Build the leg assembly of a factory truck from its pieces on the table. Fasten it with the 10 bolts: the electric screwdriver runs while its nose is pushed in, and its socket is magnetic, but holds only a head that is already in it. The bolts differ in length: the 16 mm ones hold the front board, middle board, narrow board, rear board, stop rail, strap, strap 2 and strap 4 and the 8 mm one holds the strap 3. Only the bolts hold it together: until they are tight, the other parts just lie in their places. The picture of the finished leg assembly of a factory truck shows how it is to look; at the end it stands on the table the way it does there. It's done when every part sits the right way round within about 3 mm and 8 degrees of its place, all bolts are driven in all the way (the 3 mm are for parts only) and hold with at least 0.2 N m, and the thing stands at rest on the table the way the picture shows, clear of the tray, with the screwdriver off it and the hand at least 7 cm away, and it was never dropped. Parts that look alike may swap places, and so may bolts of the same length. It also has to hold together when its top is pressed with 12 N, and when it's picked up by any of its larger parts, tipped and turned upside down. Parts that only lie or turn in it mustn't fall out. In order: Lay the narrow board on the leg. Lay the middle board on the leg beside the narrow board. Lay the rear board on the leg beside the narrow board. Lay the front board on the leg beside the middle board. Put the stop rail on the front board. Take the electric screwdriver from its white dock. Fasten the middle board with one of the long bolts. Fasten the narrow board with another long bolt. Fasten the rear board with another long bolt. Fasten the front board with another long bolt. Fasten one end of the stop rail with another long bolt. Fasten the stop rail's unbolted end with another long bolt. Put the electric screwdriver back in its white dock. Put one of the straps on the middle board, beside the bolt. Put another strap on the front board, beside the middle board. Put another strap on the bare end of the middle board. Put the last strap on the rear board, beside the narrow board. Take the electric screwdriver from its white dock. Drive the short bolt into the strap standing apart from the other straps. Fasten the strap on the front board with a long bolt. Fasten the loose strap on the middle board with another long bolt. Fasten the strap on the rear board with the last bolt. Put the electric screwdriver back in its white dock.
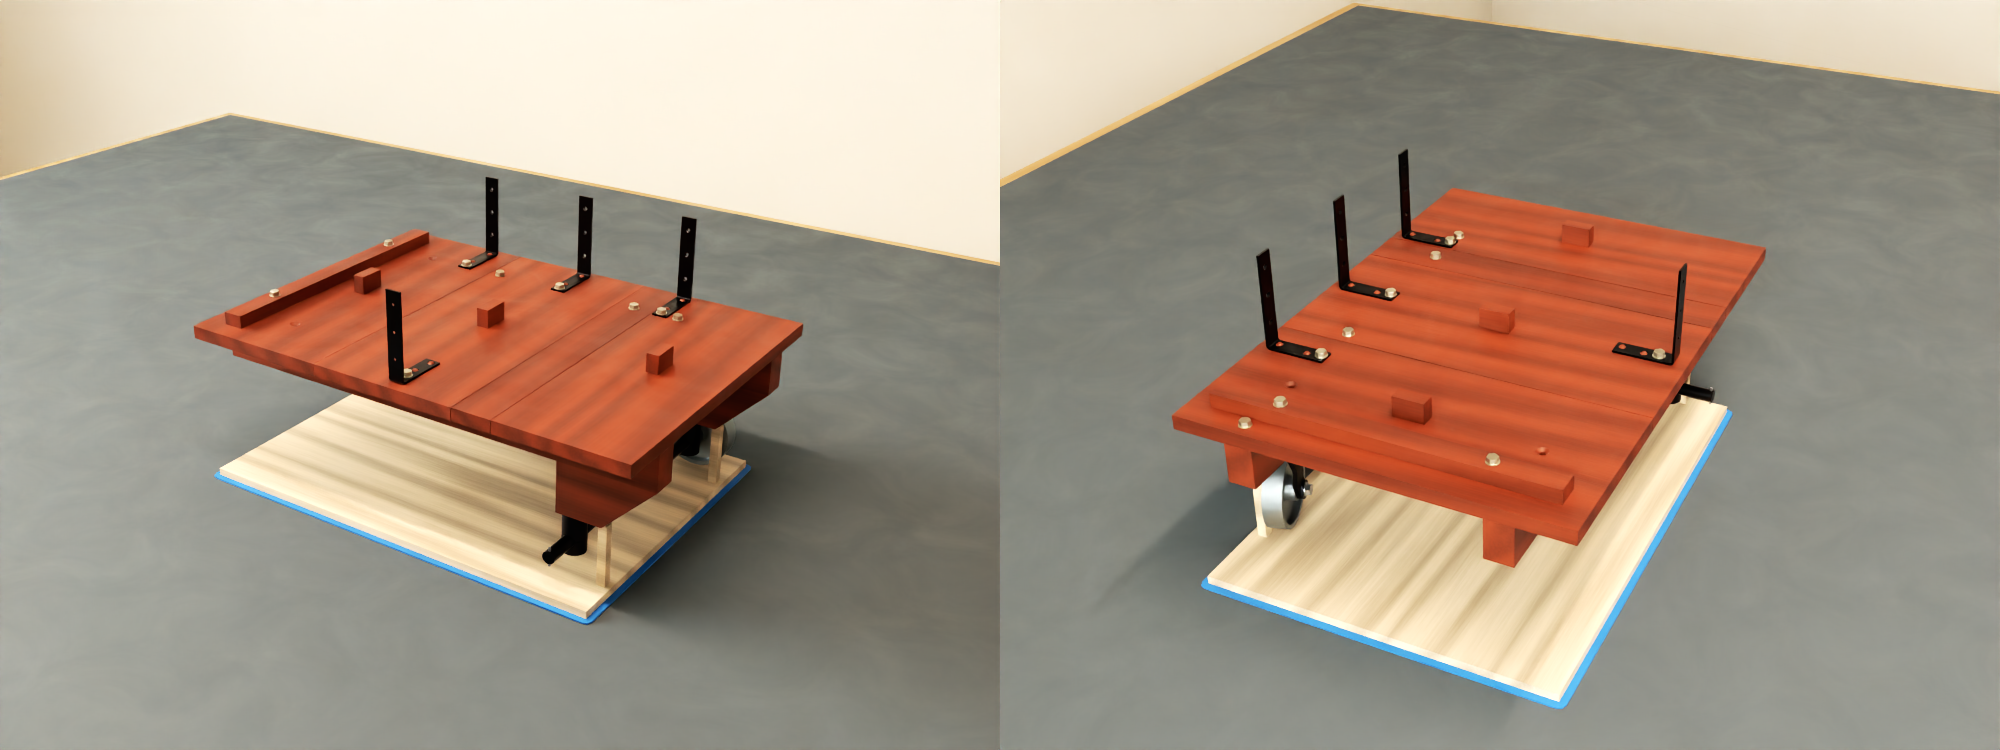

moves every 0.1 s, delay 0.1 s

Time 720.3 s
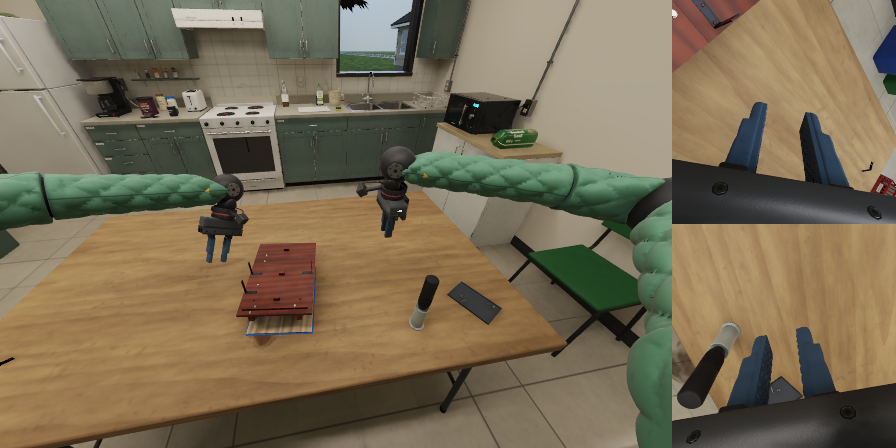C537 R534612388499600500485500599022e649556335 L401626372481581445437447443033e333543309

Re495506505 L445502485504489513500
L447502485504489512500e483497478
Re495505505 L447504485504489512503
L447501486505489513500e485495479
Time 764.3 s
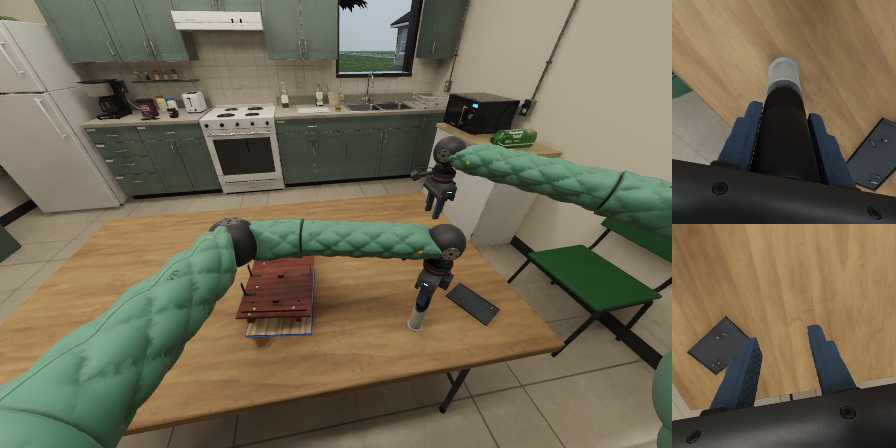C537 R578614417500600500485500599040e660558320 L559645354499600500566501575036e433588350

L499498498500500499490
L499498498500500500490
hold
hold
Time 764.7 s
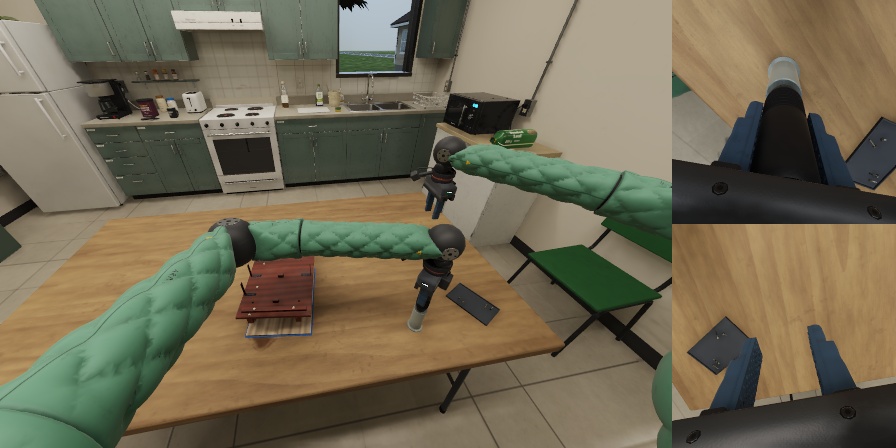C537 R578614416500600500485500599040e660558320 L559645353499600500566500575036e433588350

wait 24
R500499498 L499497499
R502502495500499500500 L499491499
R506507490500497500503 L499485499
R511515484500494500500 L500479499
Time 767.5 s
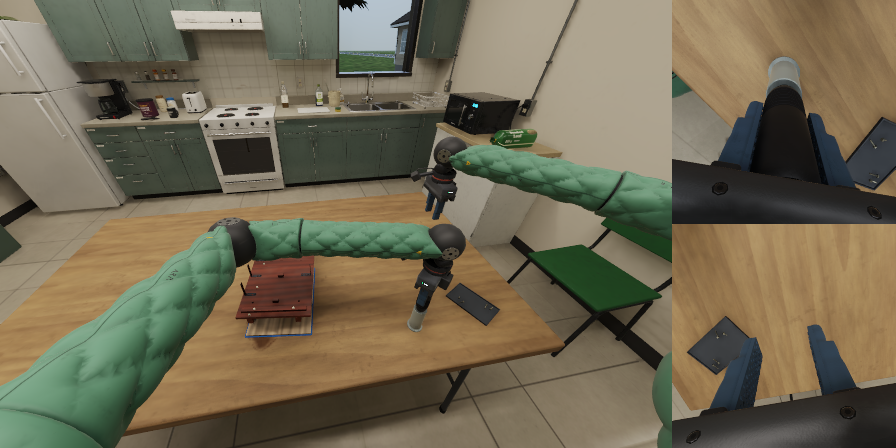C537 R579615415499600500484500599040e661559318 L559644354499600500566501575036e433587350

R517522479500492500494 L500476498
R521528474500490500500 L500475498
R523531471500488500491 L499476499
R524533470500488500500 L499476499
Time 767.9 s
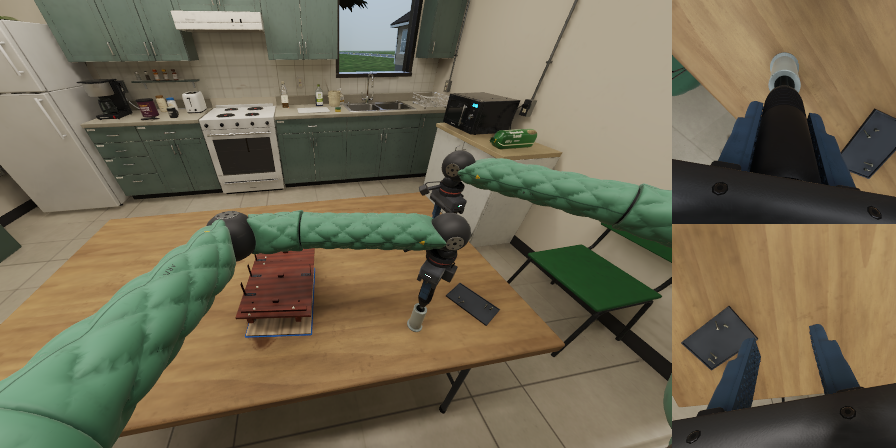C537 R587626407499600500472500596034e668561308 L560635353499600500566501575036e433583352

R522533471500488500500 L499477499
R522533472500488500500 L499476500
R523533473500488500496 L499477499
R524535473500488500500 L499476499
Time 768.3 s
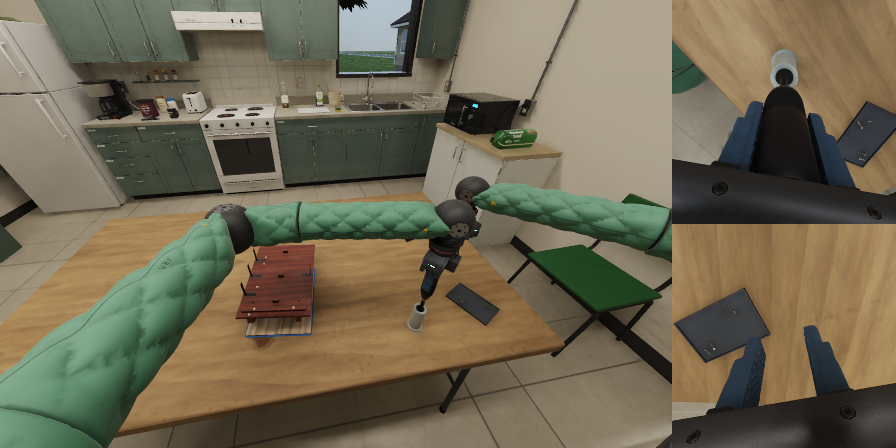C537 R596640395499600500455500589030e674563296 L559626354499600500566501576036e433578353

R522536474500488500497 L499477499
R521537475500488500500 L499476499
R519539476500488499500 L498476499
R514537482500490499500 L495471500
